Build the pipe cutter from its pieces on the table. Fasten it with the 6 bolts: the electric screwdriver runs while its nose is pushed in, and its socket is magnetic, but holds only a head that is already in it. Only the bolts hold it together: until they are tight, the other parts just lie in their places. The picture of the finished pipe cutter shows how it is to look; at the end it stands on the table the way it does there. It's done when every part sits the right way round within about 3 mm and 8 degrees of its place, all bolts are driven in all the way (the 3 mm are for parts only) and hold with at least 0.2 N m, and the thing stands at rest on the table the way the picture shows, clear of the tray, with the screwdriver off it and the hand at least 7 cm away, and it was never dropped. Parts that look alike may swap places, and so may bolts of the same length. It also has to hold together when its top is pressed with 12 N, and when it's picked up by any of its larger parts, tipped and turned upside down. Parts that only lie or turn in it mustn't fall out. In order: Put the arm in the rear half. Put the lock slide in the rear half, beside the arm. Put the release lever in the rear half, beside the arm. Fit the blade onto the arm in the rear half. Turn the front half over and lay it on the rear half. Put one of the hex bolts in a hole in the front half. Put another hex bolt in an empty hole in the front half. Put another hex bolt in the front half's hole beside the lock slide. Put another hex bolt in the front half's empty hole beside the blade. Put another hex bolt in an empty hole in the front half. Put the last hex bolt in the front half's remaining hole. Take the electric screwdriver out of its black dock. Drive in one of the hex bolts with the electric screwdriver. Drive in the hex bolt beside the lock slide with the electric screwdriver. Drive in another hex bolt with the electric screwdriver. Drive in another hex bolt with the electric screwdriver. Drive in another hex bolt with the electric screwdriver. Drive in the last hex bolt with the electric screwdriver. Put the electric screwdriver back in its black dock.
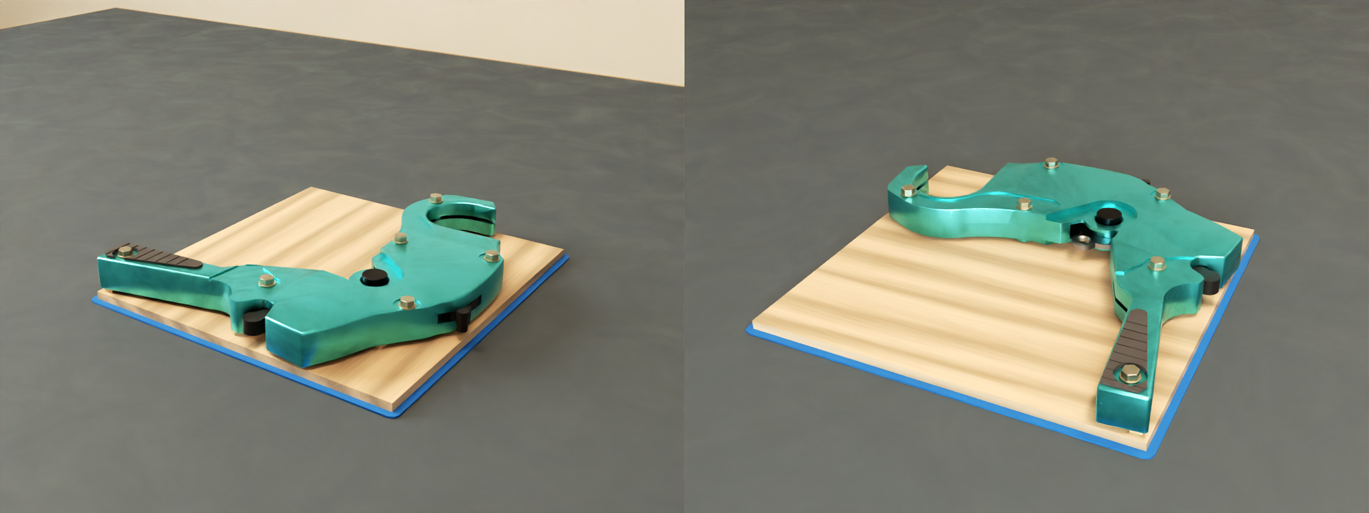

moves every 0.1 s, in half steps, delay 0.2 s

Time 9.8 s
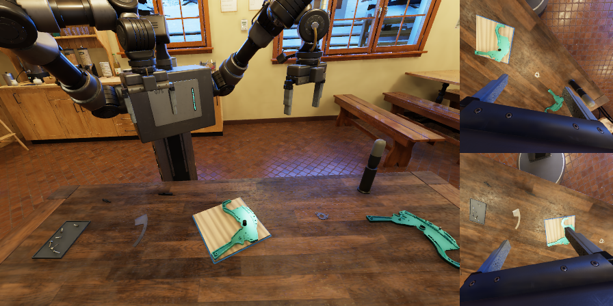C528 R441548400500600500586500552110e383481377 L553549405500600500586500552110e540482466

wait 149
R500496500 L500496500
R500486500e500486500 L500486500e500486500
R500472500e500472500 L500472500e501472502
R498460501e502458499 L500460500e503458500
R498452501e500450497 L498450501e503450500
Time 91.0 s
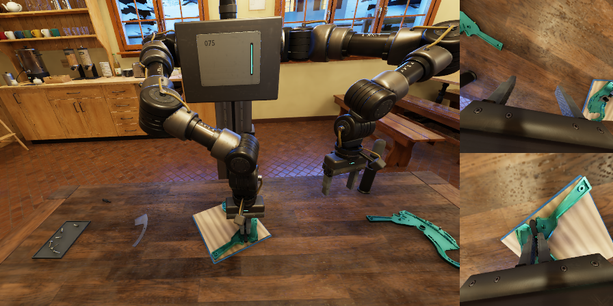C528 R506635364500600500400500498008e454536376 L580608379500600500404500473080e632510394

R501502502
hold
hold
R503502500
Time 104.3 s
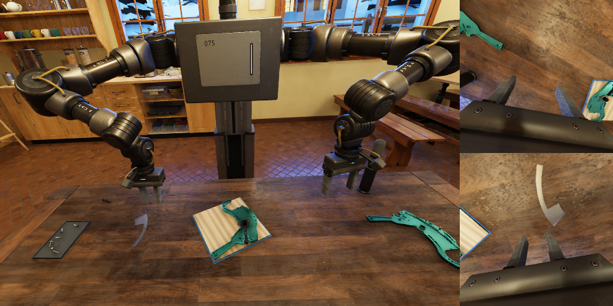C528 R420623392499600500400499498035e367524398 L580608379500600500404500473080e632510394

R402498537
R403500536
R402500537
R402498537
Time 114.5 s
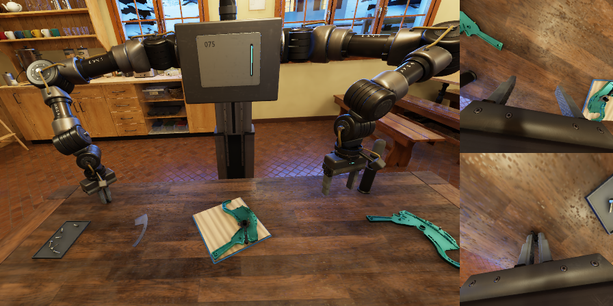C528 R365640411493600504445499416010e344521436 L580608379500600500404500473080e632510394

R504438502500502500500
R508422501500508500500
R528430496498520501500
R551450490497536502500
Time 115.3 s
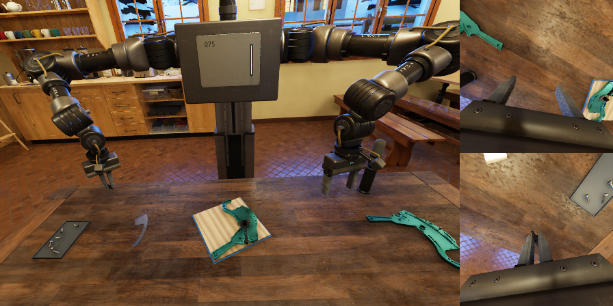C528 R380621409493600503419496442010e344516435 L580608379501600500404500473080e632510394

R601502479496568501500e549522398
R599502480496570501500
R596500480496568501500
R599498480496568501500
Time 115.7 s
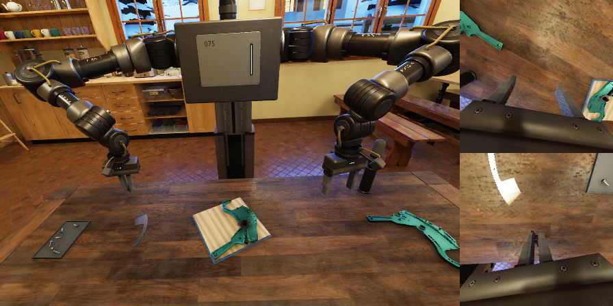C528 R401621405493600503401494488010e354521414 L580608379501600500404500473080e632510394

R598498482497568500500e581518406
R596498483497570500500
R596496480496570501500e594508419
R598498479496568501500e606494419
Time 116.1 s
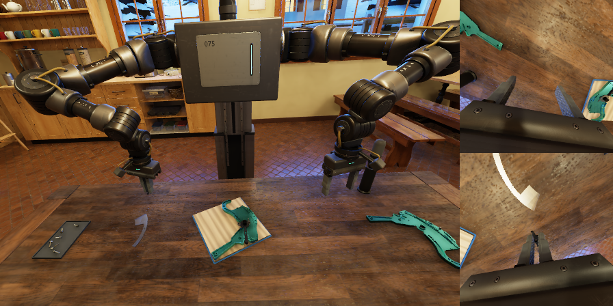C528 R422621401495600503407494537010e371526395 L580608379501600500404500473080e632510394

R598502479497568500500
R598502479497570500500
R599498480497570500500e604502448
R599498480497568500500e611484450
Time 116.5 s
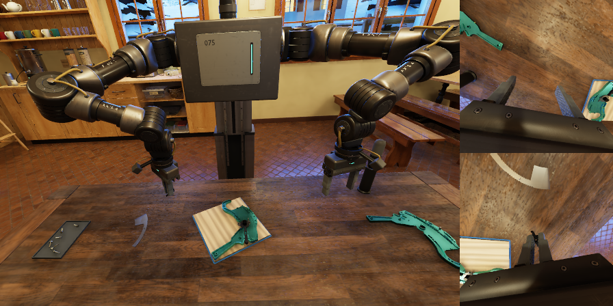C528 R443621397496600503437495578010e393527380 L580608379500600500404500473080e632510394

R598498479497568500500
R598498479497568500500
R598500482497568500500e592508484
R598500479496568498500e599490483
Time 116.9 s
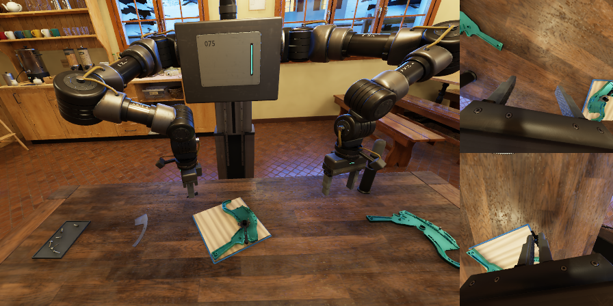C528 R464621393497600502483497598010e415526372 L580608379500600500404500473080e632510394

R595500478497568500500e595486488
R595498478497568500500
R598496479499568498500
R598498479498568497500
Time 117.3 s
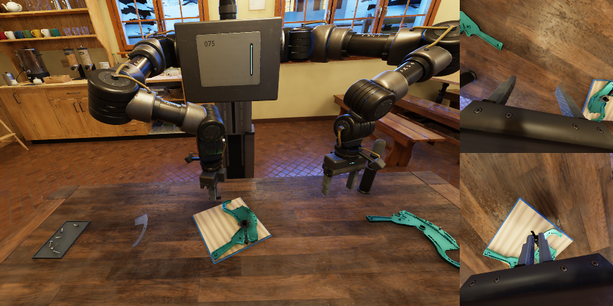C528 R485620389497600501533500595010e436524370 L580608379500600500404500473080e632510394

R599498480498568497500e583512511
R598500482499566498500
R582508484499556498500
R554520491499538498500
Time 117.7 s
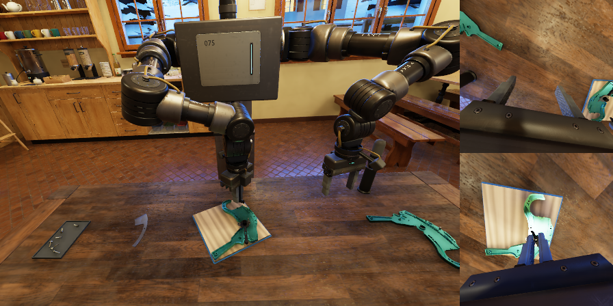C528 R506620385499600501574500567010e453528373 L580608379501600500404500473080e632510394

R528536493497522500500
R510548497499510498500
R503550500
R500546500
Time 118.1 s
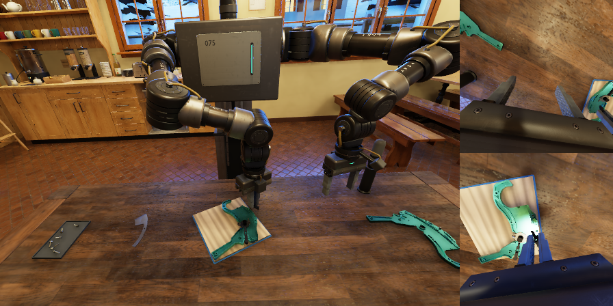C528 R514627383500600501586500551010e460534377 L580608379500600500404500473080e632510394

R500530500
hold
hold
hold
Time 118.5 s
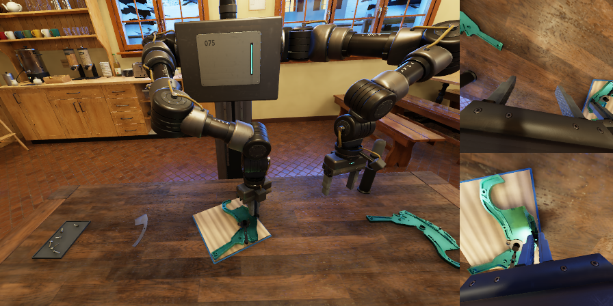C528 R515634383500600501586499551010e460538378 L580608379500600500404500473080e632510394

hold
R500500500
R500500500498502501500
hold
R500500500500500500500
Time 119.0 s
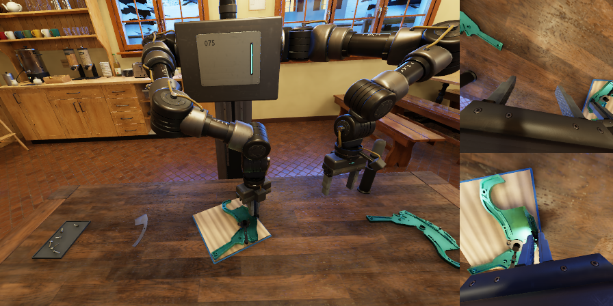C528 R514634383500600501586500551010e460538378 L580608379500600500404500473080e632510394

hold
hold
hold
hold
hold
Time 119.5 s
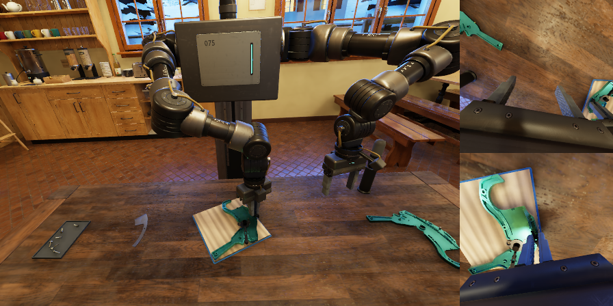C528 R515634383500600500586500551010e461538379 L580608379500600500404500473080e632510394

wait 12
R500504500
R500508500500498500500
R500508500
R501506502
R501504502
hold
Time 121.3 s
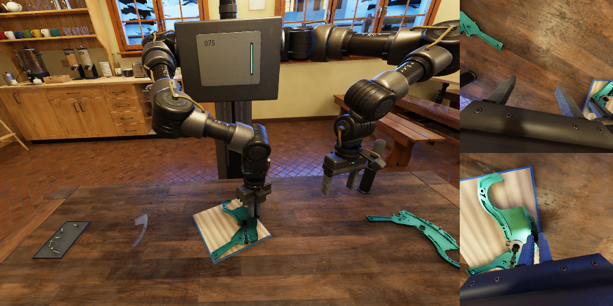C528 R514635383500600500586500551010e461539379 L580608379500600500404500473080e632510394

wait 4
R499500498
R499502498
R497502500
hold
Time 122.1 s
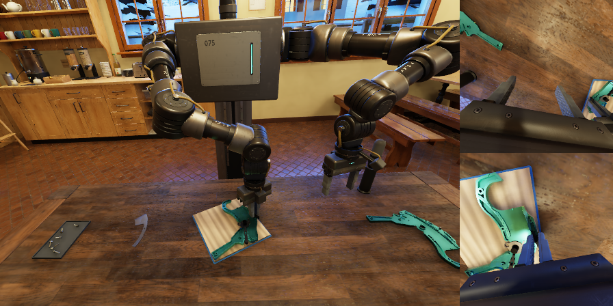C528 R515636383500600500586500551010e461540379 L580608379500600500404500473080e632510394

R499502498
hold
R500502500
hold
hold
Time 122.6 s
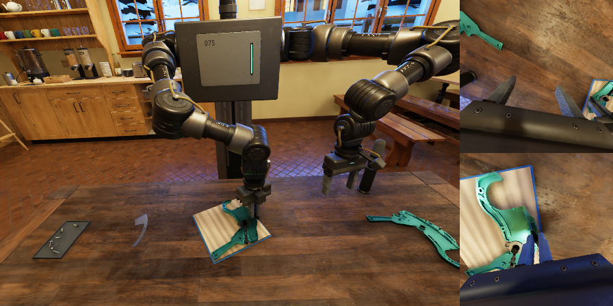C528 R514636383500600500586500551010e461540379 L580608379500600500404500473080e632510394

Re493524508
hold
hold
hold
hold
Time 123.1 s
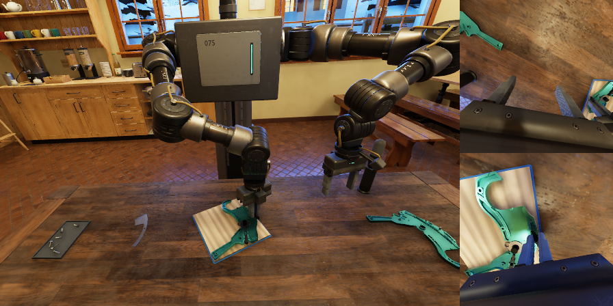C528 R515636383500600500586500551010e460542380 L580608379500600500404500473080e632510394

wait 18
R498502501500498500506
hold
hold
hold
R497500500
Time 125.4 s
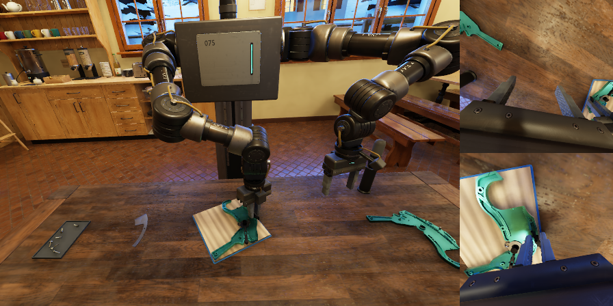C528 R515636383500600500585500552016e460542380 L580608379500600500404500473080e632510394

R497490500
R498476501500500500514
R501468502
R501468502500500500520
R500474500
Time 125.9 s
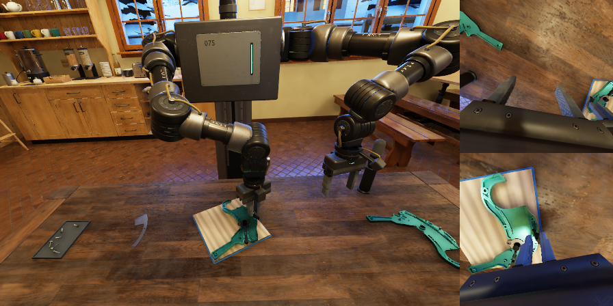C528 R514632383500600500585500552018e459540379 L580608379500600500404500473080e632510394

R500478500
hold
R500496500
hold
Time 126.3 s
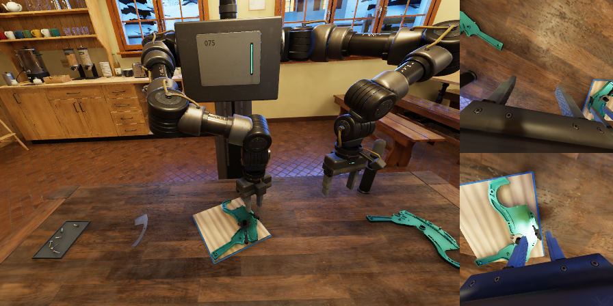C528 R514627383500600500585500552036e459538378 L580608379500600500404500473080e632510394

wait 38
R498498501500500500504
R492484499500498500500e498478491
R480470498500494500507e488458481
R449476494500480500500
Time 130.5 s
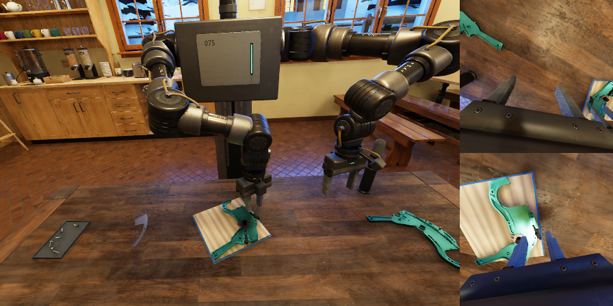C528 R514627383500600500585500552040e458536377 L580608379500600500404500473080e632510394

R418492493500466500507
R403500490500460500500
R399502491501458502507e410482487
R400500492501458502500
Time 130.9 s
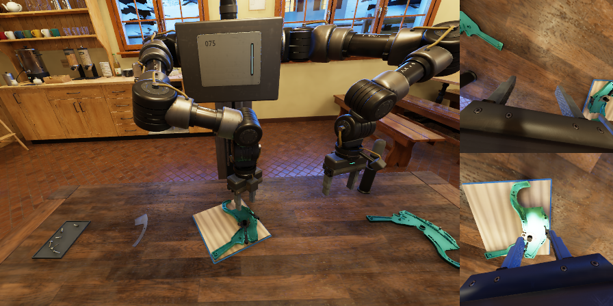C528 R502623382500600500575500566051e445531372 L581608379500600500404500473080e632510394

R401500494500458500506
R399498495500460500500
R397498495500460500507e405476506
R397498492500458500500
